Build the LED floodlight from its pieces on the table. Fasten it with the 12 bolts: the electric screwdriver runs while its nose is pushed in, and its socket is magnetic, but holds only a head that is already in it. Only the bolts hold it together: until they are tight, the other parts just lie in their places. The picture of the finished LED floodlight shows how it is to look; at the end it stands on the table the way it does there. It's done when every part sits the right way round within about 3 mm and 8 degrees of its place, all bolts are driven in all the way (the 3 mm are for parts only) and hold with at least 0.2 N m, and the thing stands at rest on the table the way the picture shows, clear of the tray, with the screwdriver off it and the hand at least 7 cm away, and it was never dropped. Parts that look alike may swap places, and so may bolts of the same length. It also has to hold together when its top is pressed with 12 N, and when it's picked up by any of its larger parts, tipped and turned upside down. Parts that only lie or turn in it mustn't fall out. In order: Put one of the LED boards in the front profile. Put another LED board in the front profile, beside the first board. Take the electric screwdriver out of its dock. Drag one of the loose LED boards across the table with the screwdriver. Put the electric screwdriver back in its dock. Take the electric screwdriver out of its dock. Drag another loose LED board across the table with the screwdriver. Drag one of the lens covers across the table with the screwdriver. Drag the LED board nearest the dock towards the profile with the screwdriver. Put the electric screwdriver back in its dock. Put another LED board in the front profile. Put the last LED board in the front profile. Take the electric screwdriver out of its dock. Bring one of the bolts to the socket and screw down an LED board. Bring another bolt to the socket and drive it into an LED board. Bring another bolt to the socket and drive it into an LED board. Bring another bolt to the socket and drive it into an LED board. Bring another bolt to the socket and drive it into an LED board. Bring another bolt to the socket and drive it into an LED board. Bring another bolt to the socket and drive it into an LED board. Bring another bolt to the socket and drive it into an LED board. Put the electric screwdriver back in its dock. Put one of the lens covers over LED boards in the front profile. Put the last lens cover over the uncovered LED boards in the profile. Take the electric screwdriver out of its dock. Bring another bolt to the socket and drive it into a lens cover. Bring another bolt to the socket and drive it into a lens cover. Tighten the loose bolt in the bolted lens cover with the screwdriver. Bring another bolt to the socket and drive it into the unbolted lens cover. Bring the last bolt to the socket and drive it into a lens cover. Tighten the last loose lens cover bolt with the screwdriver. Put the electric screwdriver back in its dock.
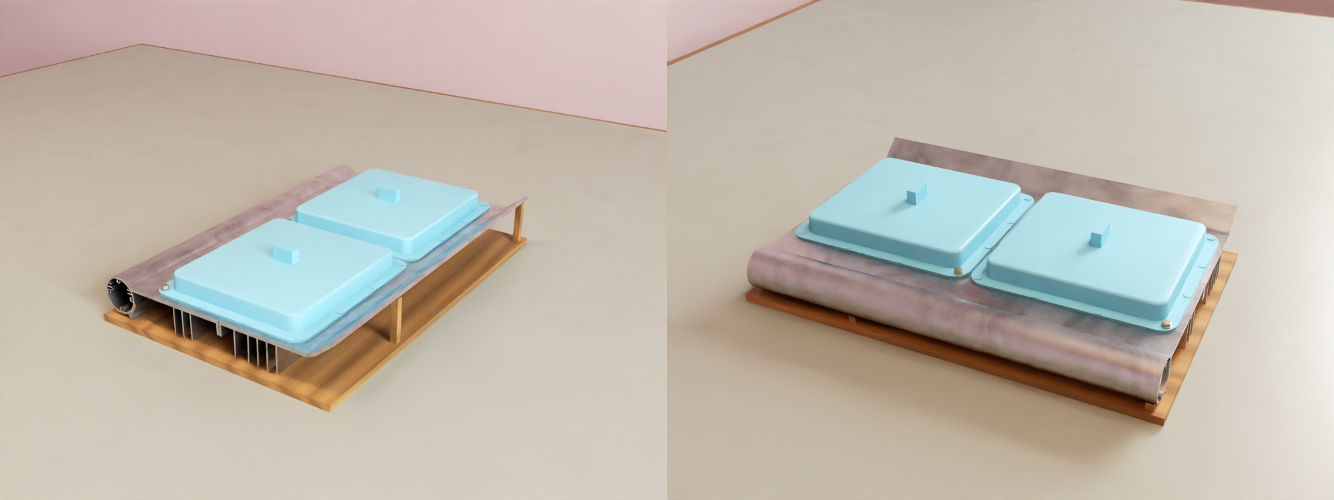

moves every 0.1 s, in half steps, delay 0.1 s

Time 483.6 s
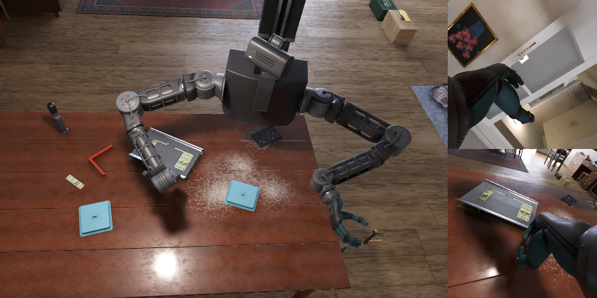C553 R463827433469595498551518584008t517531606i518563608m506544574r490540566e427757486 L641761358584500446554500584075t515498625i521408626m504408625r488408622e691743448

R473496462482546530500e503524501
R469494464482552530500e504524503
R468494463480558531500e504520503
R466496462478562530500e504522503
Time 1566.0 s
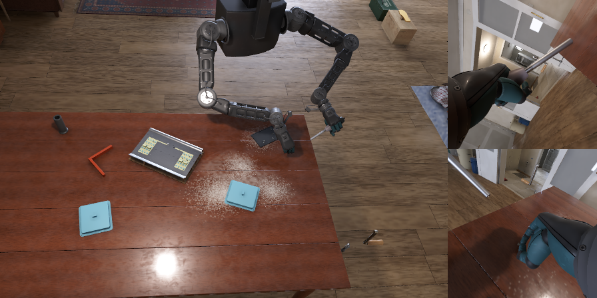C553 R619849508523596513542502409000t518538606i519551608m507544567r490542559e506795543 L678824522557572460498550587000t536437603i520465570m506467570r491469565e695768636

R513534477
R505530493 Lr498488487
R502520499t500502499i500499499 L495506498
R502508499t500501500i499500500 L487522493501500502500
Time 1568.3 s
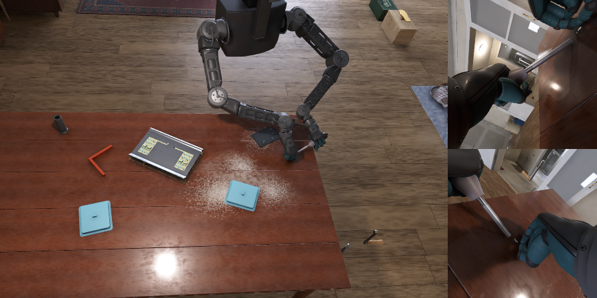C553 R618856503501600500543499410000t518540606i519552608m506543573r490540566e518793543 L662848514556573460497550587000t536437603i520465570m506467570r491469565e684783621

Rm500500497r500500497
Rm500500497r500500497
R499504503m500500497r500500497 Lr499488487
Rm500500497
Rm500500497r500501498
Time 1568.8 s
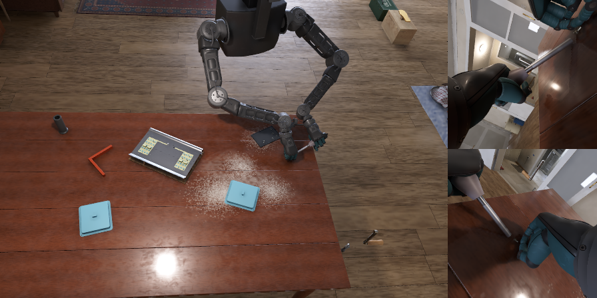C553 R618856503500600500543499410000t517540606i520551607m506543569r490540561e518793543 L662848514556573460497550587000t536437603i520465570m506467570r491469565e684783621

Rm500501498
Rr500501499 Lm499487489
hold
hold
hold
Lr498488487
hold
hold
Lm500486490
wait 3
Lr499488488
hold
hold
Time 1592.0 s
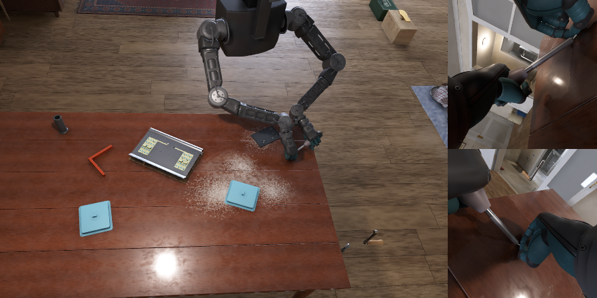C553 R619856502501600500543499410000t517541606i520550607m506545562r490543556e519793543 L656849516559573465489550586000t536437603i520465570m506467570r491469565e680787618

hold
L499502498
L497502499
L496498500
L496496500
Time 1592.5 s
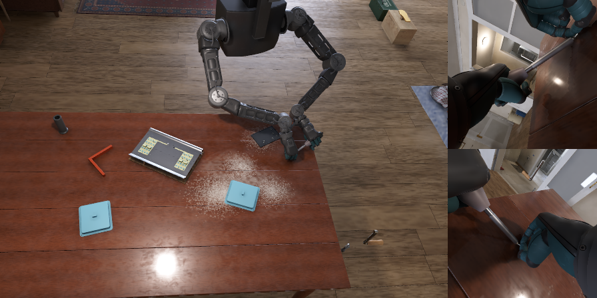C553 R619856502501600500543499410000t517541606i520550607m506545562r490543556e519793543 L657849516558573465488550586000t536437603i520465570m505467570r491469565e680787618

L497496499
R499504503 L497494499e500494491
L501494502
L505492504r499488487
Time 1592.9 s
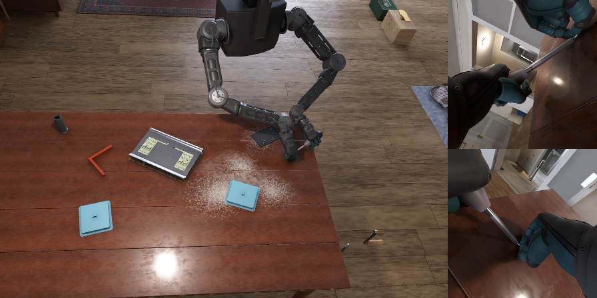C553 R619856502501600500543499410000t517541606i520550607m506545562r490543556e519793543 L656848516559573466489550586000t536437603i520465570m505467570r491469565e680786617

R498506501 L511490508
L514486509
L519486510
L522484511
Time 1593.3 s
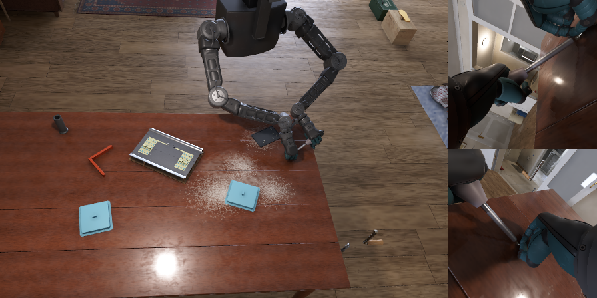C553 R619856502501600500543499410000t517541606i520550607m506545562r490543556e519793543 L659846517559573466489550586000t536437603i520465570m505467570r491469565e682785620

L515490508r500488487
Li502491487
L498498501
L498498501
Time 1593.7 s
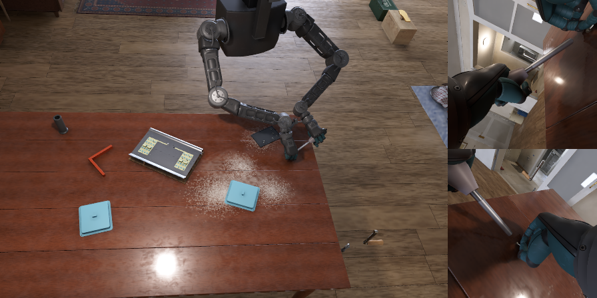C553 R619856502501600500543499410000t517541606i520550607m506545562r490543556e519793543 L661845518559573466489550586000t536437603i520465570m505467570r491469565e684784621

hold
hold
hold
Lr499488487
Li501491486
hold
hold
hold
hold
Lr498488487
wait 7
Lr499488487
hold
L499500498
R493506499 L498508492501506502500
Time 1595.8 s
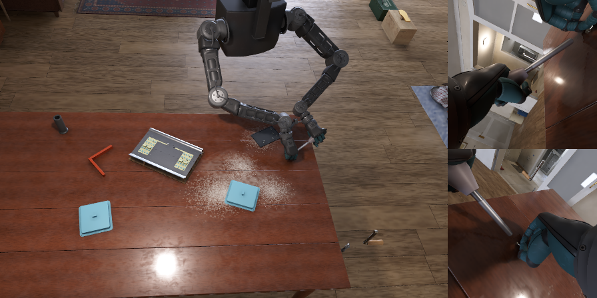C553 R619856502501600500543499410000t517541606i520550607m506545562r490543556e519793543 L661845518559573466489550586000t536437603i520465570m505467570r491469565e683784621

R489504497 L495514487501510502500
R489504497 L494518485500512500500
L494518485500512500500
L497510490
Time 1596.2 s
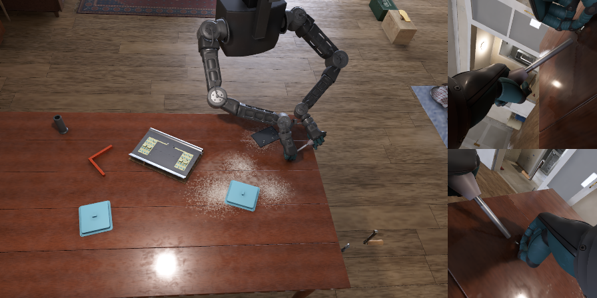C553 R617856502501600500543499410000t517541606i520550607m506545562r490543556e518793543 L660848515557573461496550587000t536437603i520465570m505467570r491469565e683784620

hold
Lr500488487
hold
hold
hold
Lr499488487
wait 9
Lr498488487
hold
hold
hold
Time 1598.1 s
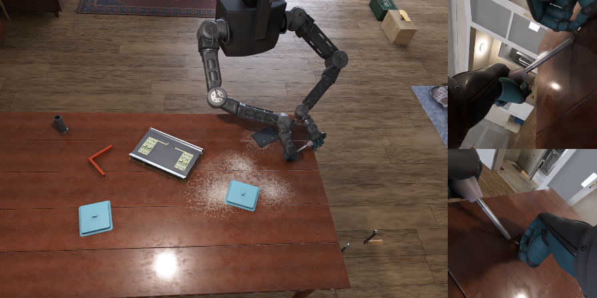C553 R617856502501600500543499410000t517541606i520550607m506545562r490543556e517793543 L660849514556573461496550587000t536437603i520465570m506467570r491469565e683784620

hold
hold
Lr499488487
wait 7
Lm500487489
hold
hold
L497500504502496499500
R496502500 L490498515502486499500
R494502501 L484498520499480498500r500488487e485510485
R496502502 L484500513499486498500
R501502502 L491500500
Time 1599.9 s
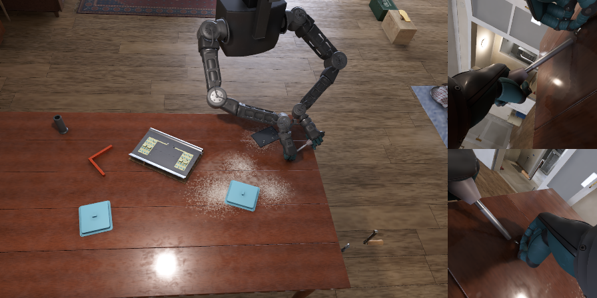C553 R617856502501600500543500410000t517541606i520550607m506545562r490543556e517793543 L659849517559573465489550586000t536437603i520465570m506467570r491469565e681786619

R505502502 L498502496
L496502497r499488487
R504504503
L496502500
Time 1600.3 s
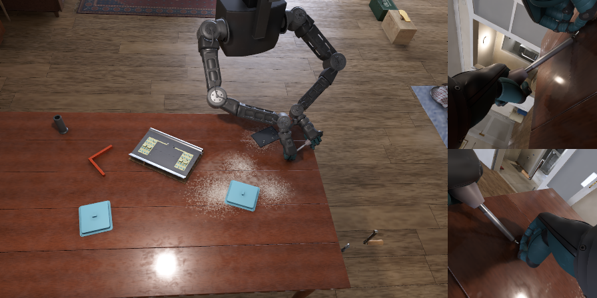C553 R617856502500600500543500410000t517541606i520550607m506545562r490543556e518793543 L657849517560573466487550586000t536437603i520465570m506467570r491469565e680786618

hold
Lm500486490
hold
hold
hold
hold
Lr498488487
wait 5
Lr499488487
hold
hold
hold
Lm499487489
hold
hold
hold
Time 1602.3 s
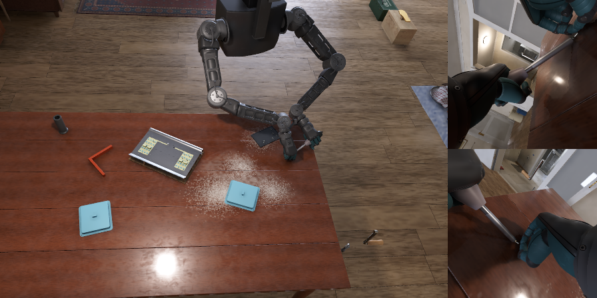C553 R617856502500600500543499410000t517541606i520550607m506545562r490543556e518793543 L657849517559573466487550586000t536437603i520465570m505466570r491469565e680787618

hold
Lm500486490
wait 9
L498502501
hold
L496502502
L496502500r500488487
hold
L497502499
L497502499r499488487
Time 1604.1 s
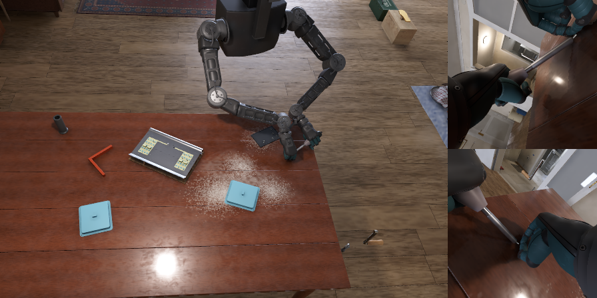C553 R617856502501600500543499410000t517541606i520550607m506545562r490543556e518793543 L656849517559573466487550586000t536437603i520465570m505466570r491469565e679787618

L496500497
L497496499
L497494499
L499494498
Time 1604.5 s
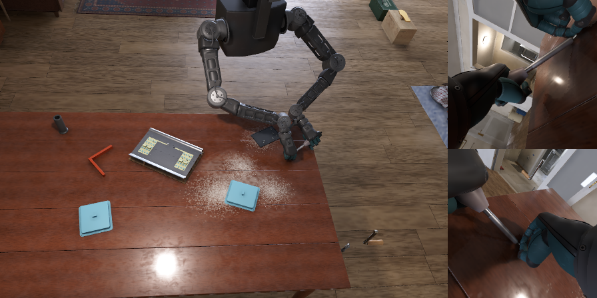C553 R617856502501600500543499410000t517541606i520550607m506545562r490543556e518793543 L655849516559573466487550586000t536437603i520465570m505466570r491469565e679787617

hold
L501500502
L503502505
L506504506
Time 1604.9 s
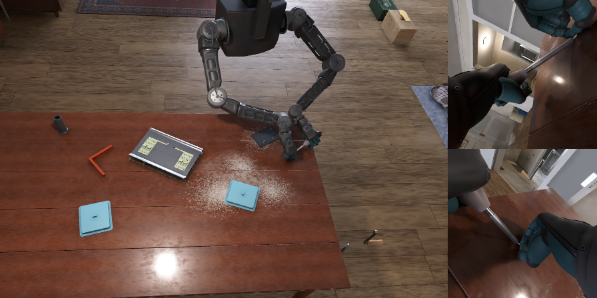C553 R617856502501600500543499410000t517541606i520550607m506545562r490543556e518793543 L655849516560573467487550586000t536437603i520465570m505466570r491469565e679787617

L505504504
L499504503
Lr498488487
L496502500
L495500498
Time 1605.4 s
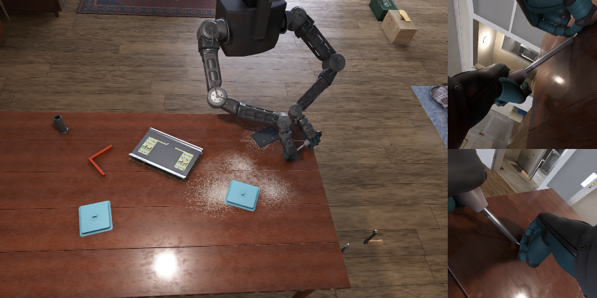C553 R617856502500600500543499410000t517541606i520550607m506545562r490543556e518793543 L656849517559573466487550585000t536437603i520465570m505466570r491469565e679787618

L495498498
hold
L500496500r499488487
Lm500487489
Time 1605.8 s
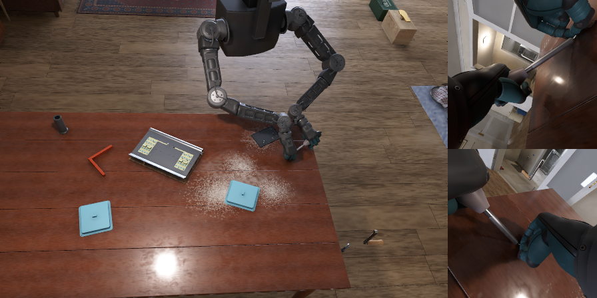C553 R617856502501600500543499410000t517541606i520550607m506545562r490543556e518793543 L655849516559573466487550586000t536437603i520465570m505466570r491469565e679787617

L503500501
L505502502
L506504503
L506504503
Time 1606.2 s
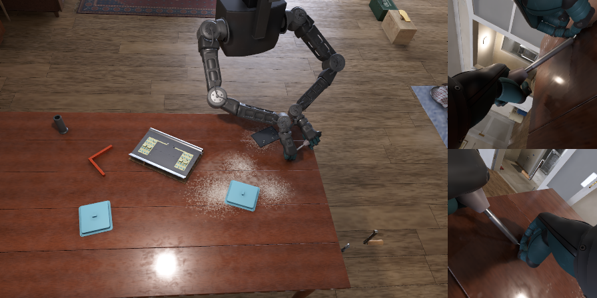C553 R617856502501600500543499410000t517541606i520550607m506545562r490543556e518793543 L655849516560573466487550586000t536437603i520465570m506467570r491469565e679787617

L503504501
L500502500
L497502499
L497500499
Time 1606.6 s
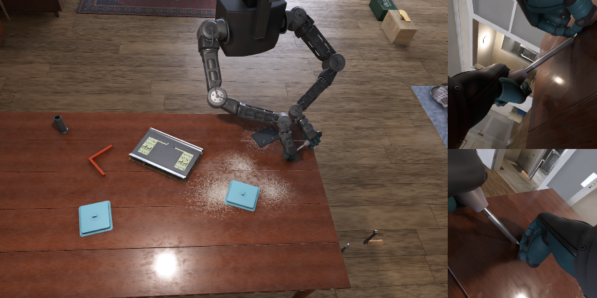C553 R617856502501600500543499410000t517541606i520550607m506545562r490543556e518793543 L656849516559573466487550586000t536437603i520465570m506467570r491469565e679787618

L495498498
L496496497
L496494497
L500492500m500486490
L504492503
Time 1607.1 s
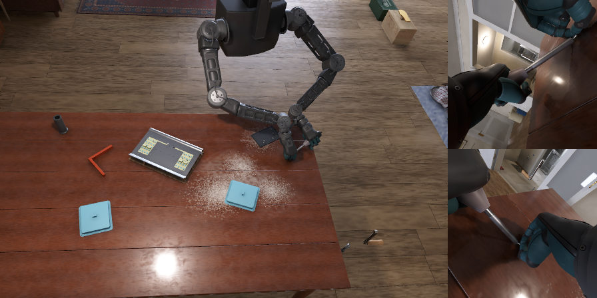C553 R617856502501600500543499410000t517541606i520550607m506545562r490543556e518793543 L655848516560573466487550586000t536437603i520465570m505467570r491469565e679787617

L510492506
L515490510
L516486512r500488487
L518484513
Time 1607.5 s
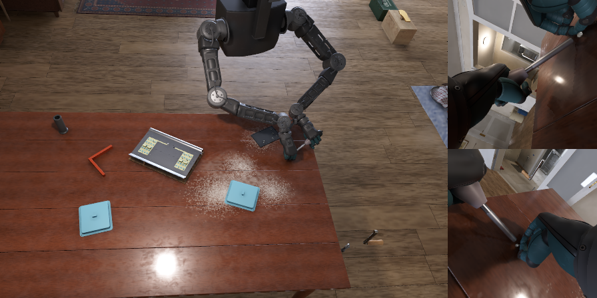C553 R617856502501600500543499410000t517541606i520550607m506545562r490543556e518793543 L657847517560573467488550586000t536437603i520465570m506467570r491469565e680786618

L517488511e516484509
Lr499488487
L501496502
hold
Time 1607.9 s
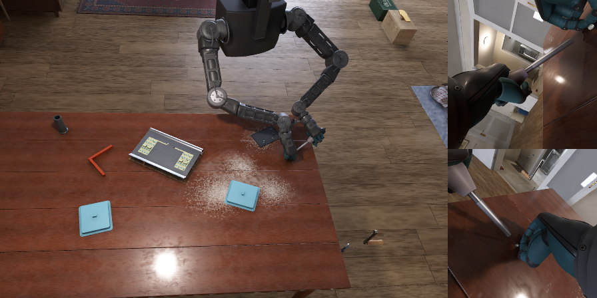C553 R617856502501600500543499410000t517541606i520550607m506545562r490543556e518793543 L660845519560573467488550586000t536437603i520465570m506467570r491469565e683784620

L500498500
hold
hold
hold
hold
hold
hold
hold
Lr498488487
hold
hold
hold
hold
Lr499488487
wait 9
Lm499487489
hold
hold
Lr500488487
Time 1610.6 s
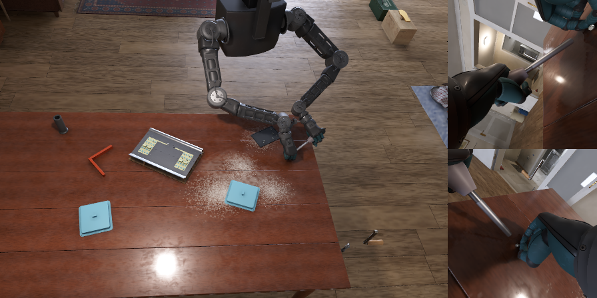C553 R617856502501600500543499410000t517541606i520550607m506545562r490543556e518793543 L660845519560572467488550586000t536437603i520465570m505467570r491469565e683784620

hold
L500500500m500486490
R496504500 L497506495501504502500
R490504499 L493514488501510502500
R489504497 L491518484500514500500
L492518486500514500500r499488487
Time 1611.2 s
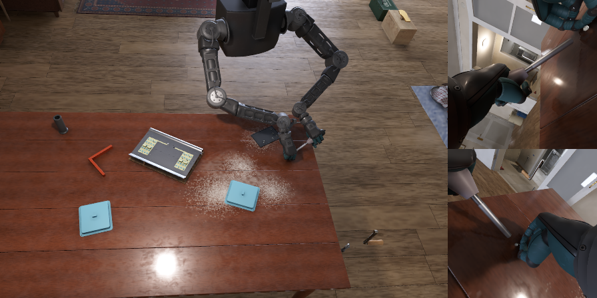C553 R616856502501600500543499410000t517541606i520550607m506545562r490543556e516793543 L659847517558573463493550587000t536437603i520465570m505467570r491469565e682784620

L495510491501510502500
L499504498501504502500
hold
hold
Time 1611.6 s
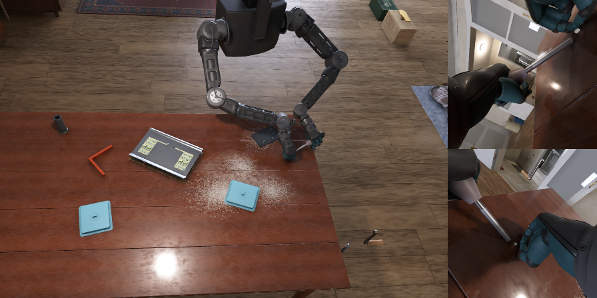C553 R616856502501600500543499410000t517541606i520550607m506545562r490543556e516793543 L658849515556573461496550587000t536437603i520465570m505466570r491469565e683784620

L498500501
hold
hold
Lr498488487
hold
hold
Li502491486
hold
hold
hold
hold
Lr499488487
Lm500487489
hold
hold
Li501491486
hold
hold
hold
Lm500486490
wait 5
Lr500488487
hold
hold
hold
R497500499 L505498502
R494492497e496490493 L518490504
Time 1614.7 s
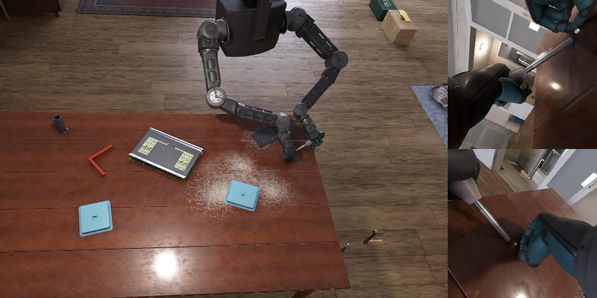C553 R616856502501600500543499410000t517541606i520550607m506545562r490543556e516793543 L658849515556573461496550587000t536437603i520465570m506466570r492469565e683784620

R493486495 L528482505r499488487
L534478504
L538478507
L536480508
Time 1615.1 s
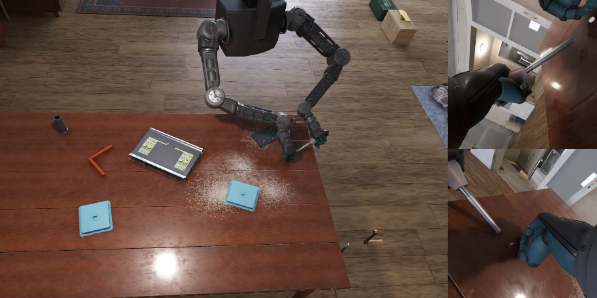C553 R615854501500600500543500410000t517541606i520550607m506545562r490543556e515792542 L666845517556573461496549587000t536437603i520465570m506466570r491469565e686781624

L528484505r498488487
L515490503
L503496501
hold
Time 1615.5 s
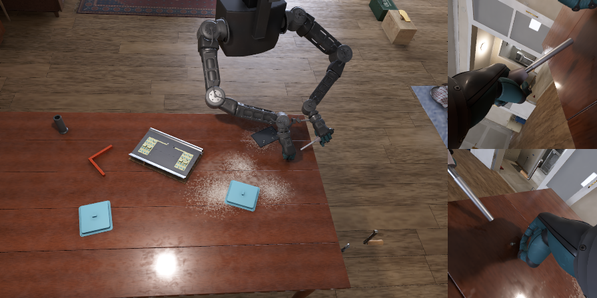C553 R615854501500600500543500410000t517541606i520550607m506545562r490543556e515792542 L669843518556573461496549587000t536437603i520465570m506467570r491469565e688779627

hold
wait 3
R500492500502498499500t503517489i503485489m500500499r500500499
R498476501504494498500t504520486i504483486
R497472499512482489500t503517488i503485488m500500501r500499500
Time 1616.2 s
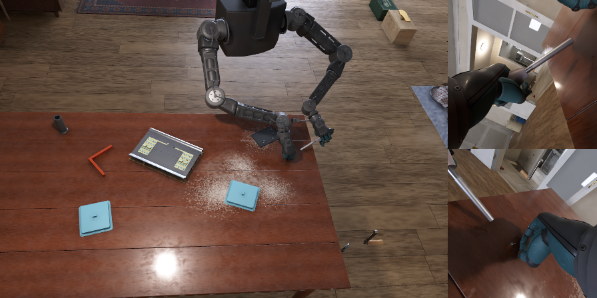C553 R615853502501600501544500410000t517541606i520550607m506545562r490543556e514791541 L669843518556573461496549587000t536437603i520465570m506467570r491469565e688779627

R496480497523462476500t502508494i501494494m500499505r500498504 Lr499488486
R497494495524458469500t501497499i499506499m500498510r500500507
R498504492514472472500t500492501i498510501m500500508r500498508
R502510495507486483500m500500506r500498507
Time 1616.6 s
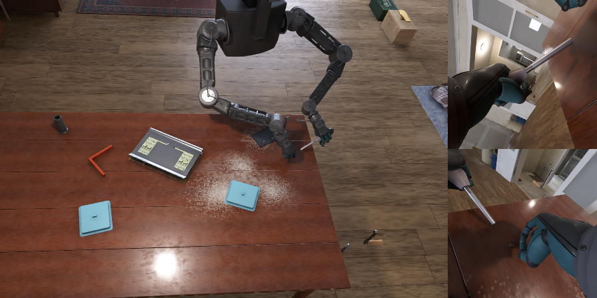C553 R615849501515598516564502424000t517540605i521554606m506543569r490542561e505791540 L669843518556573461496550587000t536437603i520465570m506467570r491469565e688779627

R501506497502494492500t500495501m500500504
Ri499501500
R499500498
hold
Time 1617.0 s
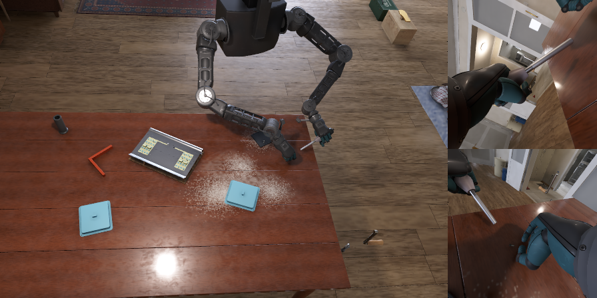C553 R615850501520596518568500426003t517534606i518560608m506543574r490540566e504791540 L669843518556573461496550587000t536437603i520465570m506467570r491469565e688779627

Lr500488487
hold
hold
hold
Lr499488487
hold
hold
Lm499487489
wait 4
Li502491487
Lr498488487
Lm500486490
hold
hold
hold
R505502504 Lr499488487
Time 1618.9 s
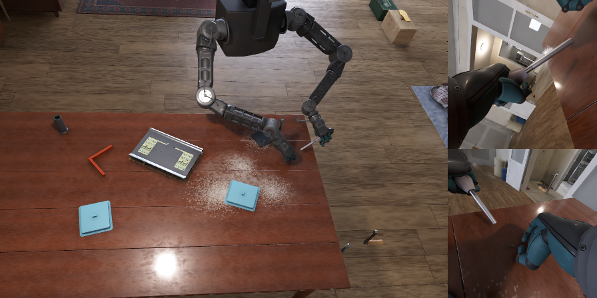C553 R615850501520596518568500426003t517534606i518560608m507543574r490540566e504791540 L669843518556573461496549587000t536437603i520465570m505467570r491469565e688779627

R514510513
R521518518
R520518516
R510518510502502499500 Li501491486
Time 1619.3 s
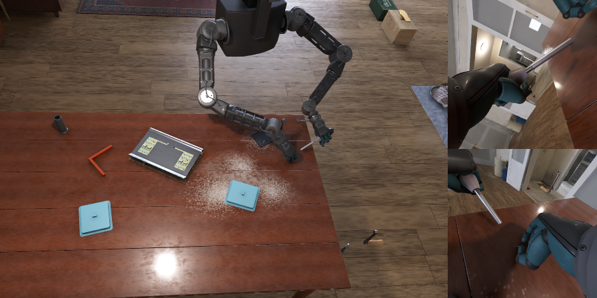C553 R619853504520596518568500426003t517534606i518560608m507543574r490540566e507793542 L669843518556573461496549587000t536437603i520465571m505467570r491469565e688779627

R505518504 Lm500487489
R501516502500500500500
hold
hold
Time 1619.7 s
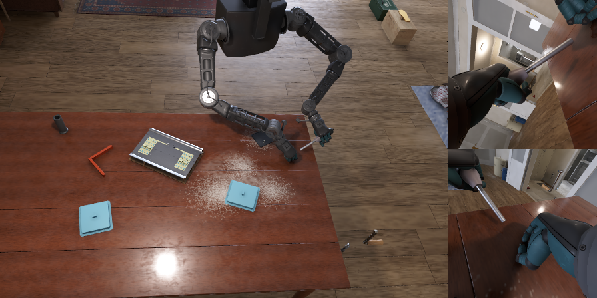C553 R619856505520596519567500426003t518534606i518560607m507543575r490540566e508794542 L669843518556573461496550587000t536437603i520465570m505467570r491469565e688779627

Rt500500501i500501501
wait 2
R500506500
Rt500504501i500496501
hold
Ri501495500 Lm500486490
Rt500502500i501495500
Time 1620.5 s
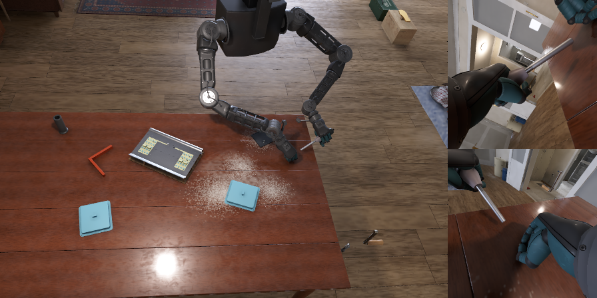C553 R620856504521596519567500426000t518537606i519556608m507543575r490540566e508794542 L669843518556573461496550587000t536437603i520465570m505467570r491469565e688779627

Ri500495500 Lr500488487
Rt499497500i499500500
Rt499501499i500497499m500500499r500500499
Rt500502499i501497499m500500497r500500497 Lr499488487
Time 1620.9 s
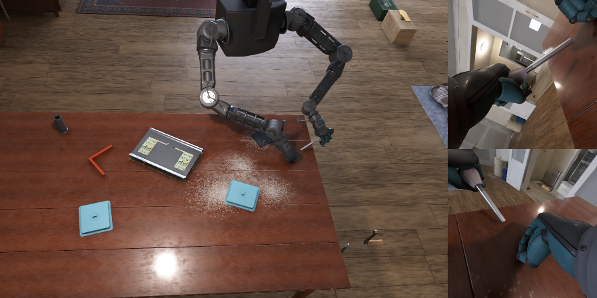C553 R620856505521596519567500426000t518538606i519553607m507543575r490540566e508794542 L669843518556573461496550587000t536437603i520465570m506467570r491469565e688779627

R498504501
R498500501m500500497r500500497
R498494501i500498499m500500497r500500497
R498484501m500500497r500500497e493490492
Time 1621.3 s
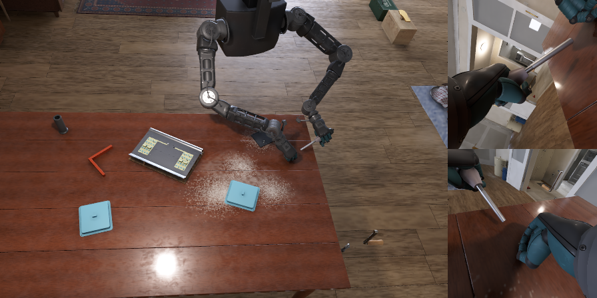C553 R619856505520596519567500426000t518538606i520551607m507544570r490540562e508794542 L669843518556573461496549587000t536437603i520465570m506467570r491469565e688779627

R498476501t500503499i500497499m500500497r500501498
R500478500m500500497r500501498
R501486502
R500492500r500501499
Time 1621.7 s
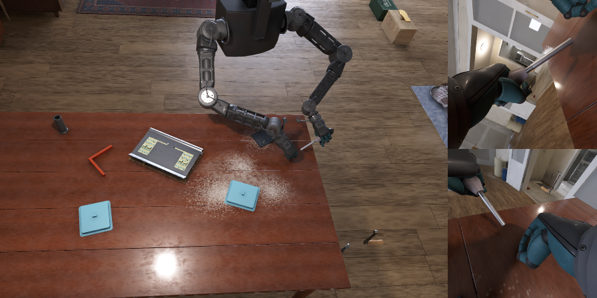C553 R619851505520596519567500426000t518538606i519551608m507544567r490541559e507792541 L669843518556573461496549587000t536437603i520465570m506467570r491469565e688779627

hold
Rm500501500 Lr498488487
hold
hold
hold
hold
Lr499488487
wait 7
R502496499500502500500
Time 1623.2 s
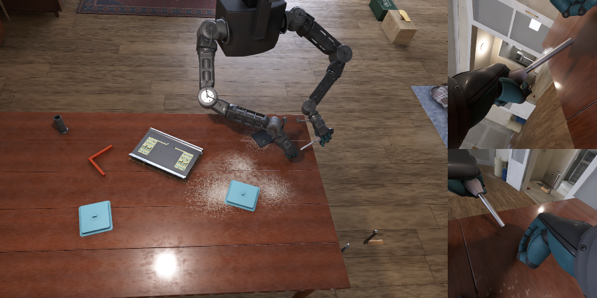C553 R619851505520596519567500426000t518538606i519551608m507544566r490542559e507792541 L669843518556573461496549587000t536437603i520465570m506467570r491469565e688779627

R504486500501508502500
R507486501501520502500
R512496498500538500500
R512512498499542498500 L500490500
